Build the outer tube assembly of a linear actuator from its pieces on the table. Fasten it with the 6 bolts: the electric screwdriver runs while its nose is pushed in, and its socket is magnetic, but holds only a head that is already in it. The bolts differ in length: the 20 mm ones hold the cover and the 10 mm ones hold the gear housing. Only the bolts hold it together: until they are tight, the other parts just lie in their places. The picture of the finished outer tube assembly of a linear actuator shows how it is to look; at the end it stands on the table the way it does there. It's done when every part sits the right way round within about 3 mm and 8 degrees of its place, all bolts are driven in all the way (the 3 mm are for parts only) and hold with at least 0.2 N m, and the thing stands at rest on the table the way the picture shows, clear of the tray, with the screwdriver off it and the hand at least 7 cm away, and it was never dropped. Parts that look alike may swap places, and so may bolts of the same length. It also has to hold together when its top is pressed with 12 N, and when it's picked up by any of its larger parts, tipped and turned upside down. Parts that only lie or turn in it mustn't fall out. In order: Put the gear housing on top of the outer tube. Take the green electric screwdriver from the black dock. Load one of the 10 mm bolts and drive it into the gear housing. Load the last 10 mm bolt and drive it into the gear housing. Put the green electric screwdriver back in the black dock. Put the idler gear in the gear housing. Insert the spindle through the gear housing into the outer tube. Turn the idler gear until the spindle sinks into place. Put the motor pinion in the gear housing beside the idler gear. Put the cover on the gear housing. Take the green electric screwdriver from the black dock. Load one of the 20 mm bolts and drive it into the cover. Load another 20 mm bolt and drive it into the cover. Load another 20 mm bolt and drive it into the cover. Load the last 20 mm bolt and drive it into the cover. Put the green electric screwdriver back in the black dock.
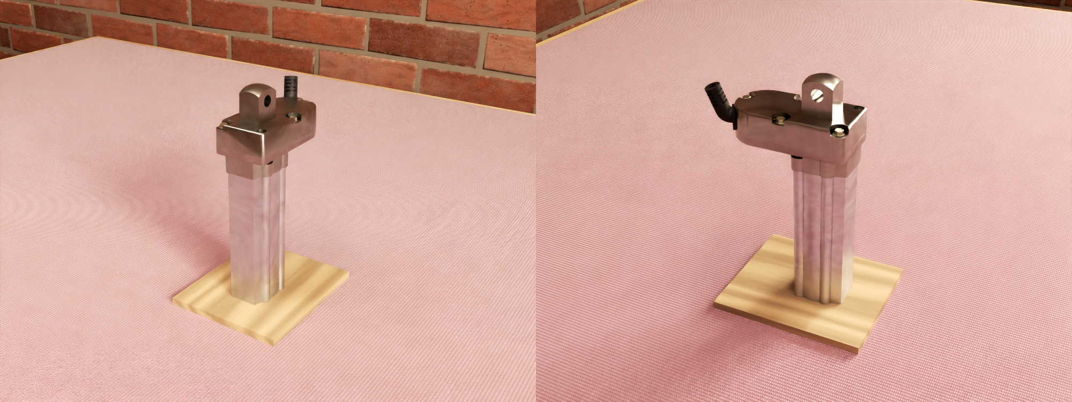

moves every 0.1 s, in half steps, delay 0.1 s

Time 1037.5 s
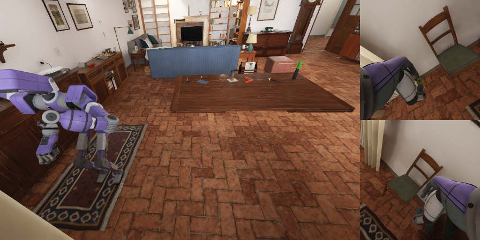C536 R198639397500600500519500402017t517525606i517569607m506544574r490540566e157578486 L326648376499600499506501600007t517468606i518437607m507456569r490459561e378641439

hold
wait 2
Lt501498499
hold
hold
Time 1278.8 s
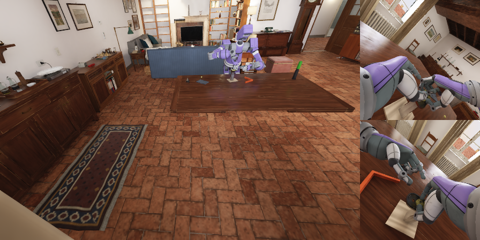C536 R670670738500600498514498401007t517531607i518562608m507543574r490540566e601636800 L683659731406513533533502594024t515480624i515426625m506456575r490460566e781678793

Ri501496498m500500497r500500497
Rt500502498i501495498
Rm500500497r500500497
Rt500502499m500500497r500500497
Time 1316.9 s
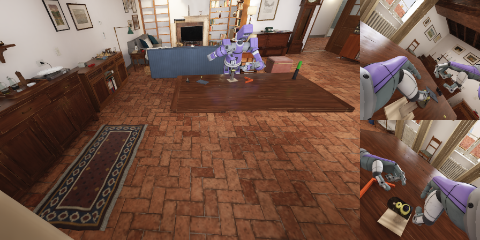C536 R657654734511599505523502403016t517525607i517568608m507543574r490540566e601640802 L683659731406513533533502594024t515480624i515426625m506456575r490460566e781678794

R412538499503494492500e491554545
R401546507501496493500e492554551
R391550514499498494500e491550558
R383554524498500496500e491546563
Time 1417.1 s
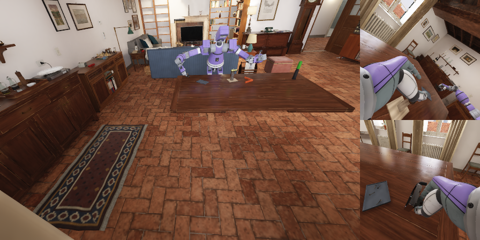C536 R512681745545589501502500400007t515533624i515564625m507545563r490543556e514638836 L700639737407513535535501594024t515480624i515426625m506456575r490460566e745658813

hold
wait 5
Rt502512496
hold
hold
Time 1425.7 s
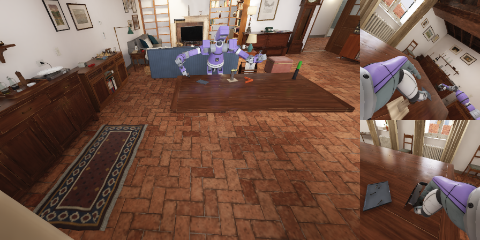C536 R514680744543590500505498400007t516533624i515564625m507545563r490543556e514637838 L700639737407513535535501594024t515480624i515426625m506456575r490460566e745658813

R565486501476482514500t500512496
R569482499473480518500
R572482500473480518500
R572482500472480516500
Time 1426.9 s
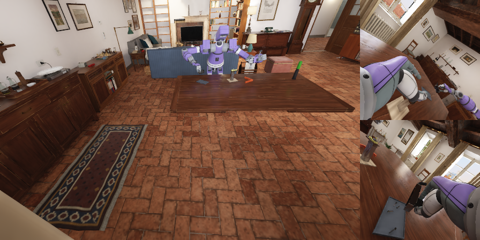C536 R556670743518589458552456427007t515533624i515564625m507545563r490543556e511631850 L700639737407513535535501593024t515480624i515426625m506456575r490460566e745658813

R571484499470480517500e502508486
R572484500472478516500
R569484499473480518500
R571486499473480518500t502513496
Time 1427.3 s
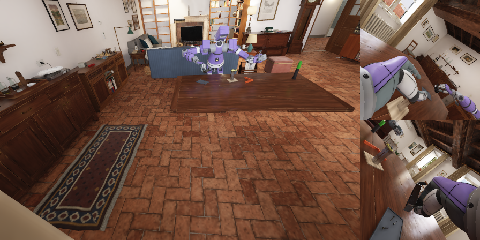C536 R571667742514581442568450447007t515532624i515564625m507545563r490543556e512633847 L700639737407513535535501593024t515480624i515426625m506456575r490460566e745658813

R575484499473480518500
R582484500471482519500
R587482500471484519500
R590480498469486520500
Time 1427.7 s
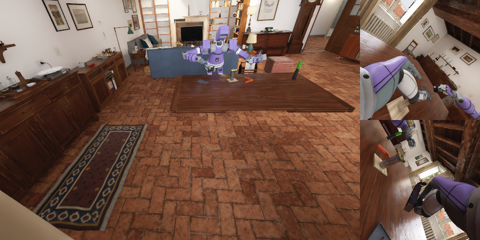C536 R584663742513571431580451465007t515532624i515564625m507545563r490543556e514640841 L700639737407513535535501593024t515480624i515426625m506456575r490460566e745658813

R595478498470488521500
R599478498470488521500
R599478498470490521500
R603480496470490521500
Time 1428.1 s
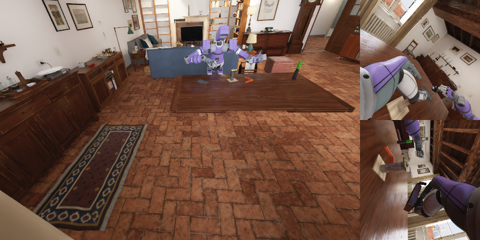C536 R607658741511554416590459485007t515533624i515564625m507545563r490543556e522654830 L700639737407513535535501593024t515480624i515426625m506456575r490460566e745658813

R605478495470490521500
R603478496470490521500
R604478498470488521500e572522429
R604478498470488521500
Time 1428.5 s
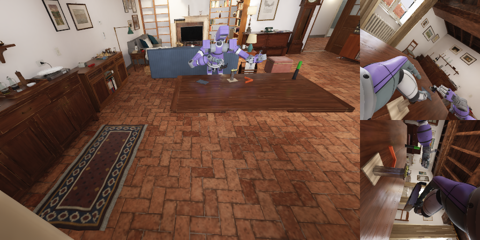C536 R629653740510536407596473500007t515533624i515564625m507545563r490543556e538665815 L700639737407513535535501593024t515480624i515426625m506456575r490460566e745658813

R605478495470490521500
R600480495470490521500
R595494498472490520500
R589508499475490517500
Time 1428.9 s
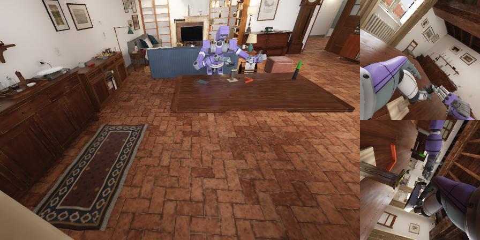C536 R651647739513516402599489511007t515533624i515564625m507545563r490543556e554667801 L700639737407513535535501593024t515480624i515426625m506456575r490460566e745659813

R559524498483492511500
R526536498
R503530501
R498514501500500500500
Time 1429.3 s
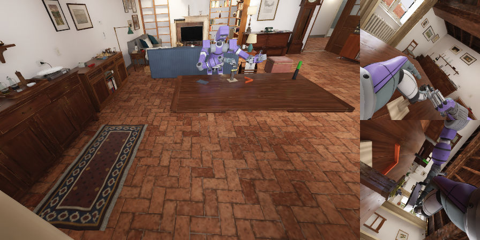C536 R664651738517505402599500517007t515533624i515564625m507545563r490543556e564670799 L700639737407513535535501593024t515480624i515426625m506456575r490460566e745659813

hold
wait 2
R498500501
hold
hold
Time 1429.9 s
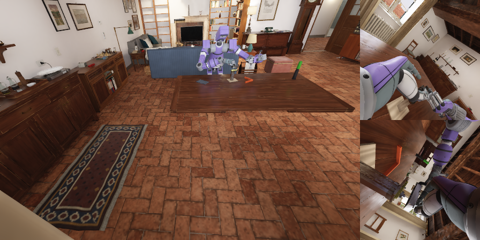C536 R664653739517505402599500517007t515533624i515564625m507545563r490543556e564671800 L700639737407513535535501594024t515480624i515426625m506456575r490460566e745659813

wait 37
R500508500502502499500
R501518497504502498500
R501524497505502497500
R500524500
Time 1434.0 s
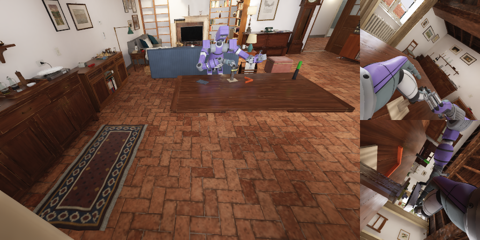C536 R664656738516507401599499516007t515533624i515564625m507545563r490543556e564673801 L700639737407513535535501594024t515480624i515426625m506456575r490460566e745659813

R500518500
R500514500
R500508500
hold
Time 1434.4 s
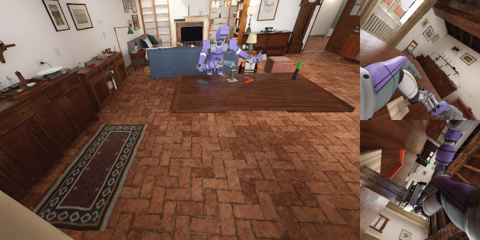C536 R664659738516507402599498516007t515533624i515564625m507545563r490543556e565675803 L700639737407513535535501594024t515480624i515426625m506456575r490460566e745659813

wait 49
R500500500500502500500
hold
R500502500
hold
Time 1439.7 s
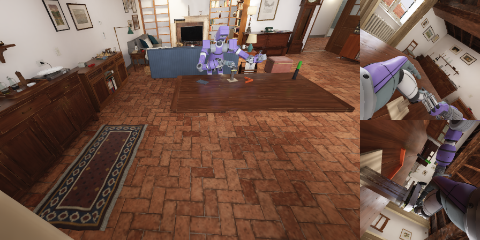C536 R664660738515508401599498515007t515533624i515564625m507545563r490543556e565675803 L700639737407513535535501594024t515480624i515426625m506456575r490460566e745659813

R500504500
R500506500
R500506500
R500504500
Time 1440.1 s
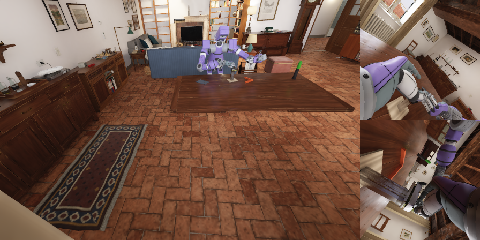C536 R664660738515508401599498515007t515533624i515564625m507545563r490543556e565676804 L700639737407513535535501594024t515480624i515426625m506456575r490460566e745659813

R500504500
R500504500
R500504500
R500504500
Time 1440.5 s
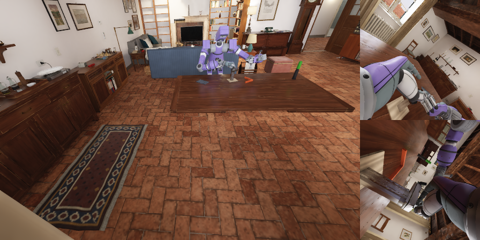C536 R664661738515508401599498515007t515533624i515564625m507545563r490543556e565676804 L700639737407513535535501594024t515480624i515426625m506456575r490460566e745659813

hold
hold
hold
hold
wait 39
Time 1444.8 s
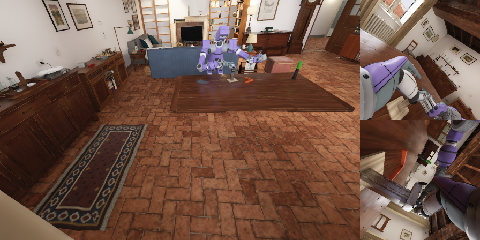C536 R664662738515508401599498515008t515532625i515565625m507545563r490543556e565677804 L700639737407513535535501594024t515480624i515426625m506456575r490460566e745659813

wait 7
Rt501508498i501492498
Rt500501500i500499500
Rt500499500i500501500
Rt500499500i500502500
Rt500498500i500502500
Rt500498500i500502500
Rt500490500i500507500m500499503r500499503
Rt500489500i500509500m500500506r500498506
Ri500506500m499500506r500498508
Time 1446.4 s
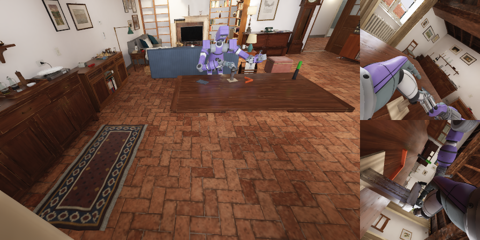C536 R664662738515507401599498515017t515525625i515571625m507544565r490542557e565677804 L700639737407513535535501594024t515480624i515426625m506456575r490460566e745659813

Rm499500506
Rm499499505r500499504
Rm500499504
Rr500500502
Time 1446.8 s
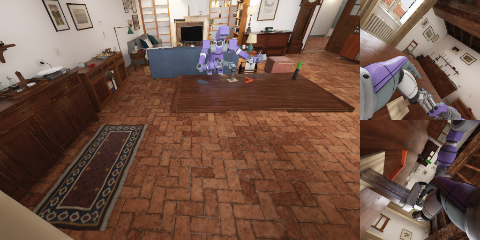C536 R664662738515507401599498515025t515519625i515575625m506543572r490540565e565677804 L700639737407513535535501594024t515480624i515426625m506456575r490460566e745659813

hold
R499500507
R496500524m500501501
R494496543
R493486562
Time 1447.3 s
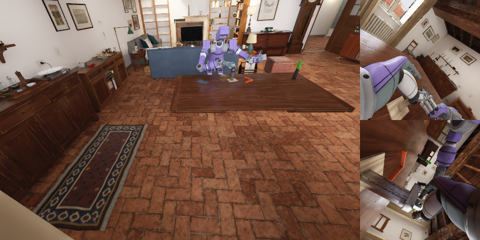C536 R663662740515507401599498515025t515519625i515575625m506543574r490540566e564677805 L700639737407513535535501594024t515480624i515426625m506456575r490460566e745659813

R493470566
R494446547e497482481
R497430521
R499436507
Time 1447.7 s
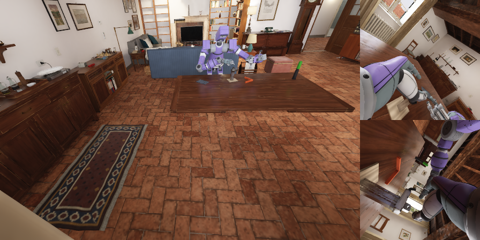C536 R662655752515507401599498515026t515519625i515575625m506544574r490540566e563678806 L700639737407513535535501593024t515480624i515426625m506456575r490460566e745659813

R499460503
R500480500
hold
hold
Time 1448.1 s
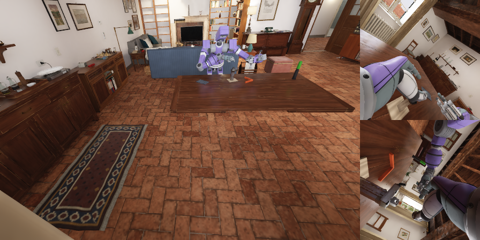C536 R662646753515508401599498515026t515519625i515575625m506544574r490540566e564673801 L700639737407513535535501593024t515480624i515426625m506456575r490460566e745659813

hold
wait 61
Lt500505501i500494501m500500506r500500502
Lt500515502i502483502m499494525r500503517
Lt500525501i504477501m498469545r498483545
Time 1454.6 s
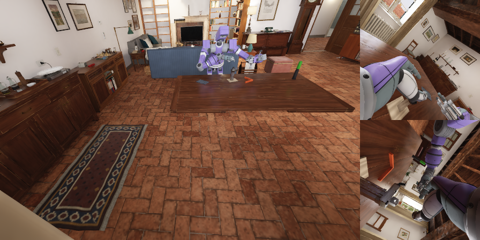C536 R662646753515508401599498515026t515519625i515575625m506544574r490540566e564673801 L700639737407513535535501594028t515483625i515422626m506457578r490460567e745659813

Lt500526498i504477497m499445542r497451553
Li502486497m501450526r497435536
Li502492498m499469506r500455512
Lt500503499m499484499r500479499
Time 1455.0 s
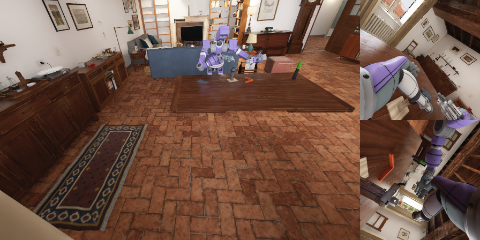C536 R662646753515508401599498515026t515519625i515575625m506544574r490540566e564673801 L700639737407513535535501593095t515510624i520395624m505405626r487409624e745659813

Lm499491499r500490498
hold
hold
hold
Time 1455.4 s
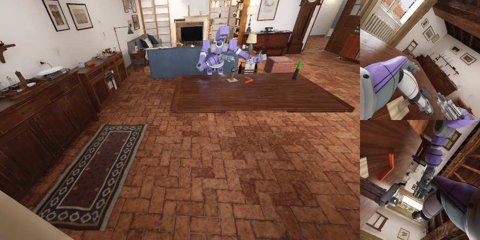C536 R662646753515508401599498515026t515519625i515575625m506544574r490540566e564673801 L700639737407513535535501594096t515512623i521394624m504393625r487394621e745659813

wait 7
Lt500497501m500501500r500501500
L500500500496500497500t500491501i500506501m500507500r500507500
L502500499491502495500i500511501m500512500r500511500
L504498500483502493500i500507501r500506500
L506498499476504487500t500496500i500505500m500505500r500505500
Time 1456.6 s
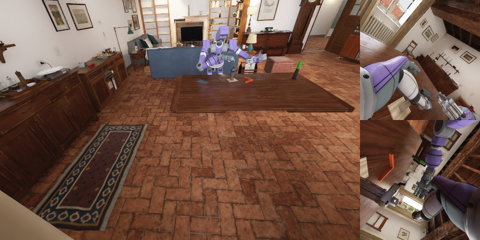C536 R662646753515507401599498515026t515519625i515575625m506544574r490540566e564673801 L701639737408517535536505593086t515504624i521403625m504402625r487402621e745658812

L509498500471504486500t500495501m499500500
L509500500468504485500t500488501i500507501m500502500
L509500500467506483500t500499500i500501500m500501500
L509500500467506483500t500503500i500499500
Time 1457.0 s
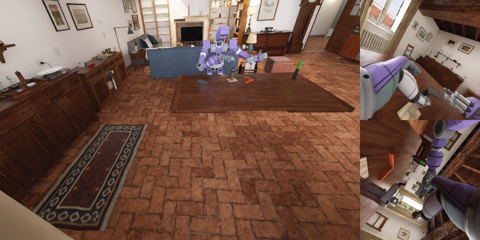C536 R662646753515508401599498515026t515519625i515575625m506544574r490540566e564673801 L703640737412534532540520589074t515495625i521408626m504405625r487405621e744657810

L509498500467506483500t500506499
L507500501467504483500
L507498501467504483500
L508500503467506483500
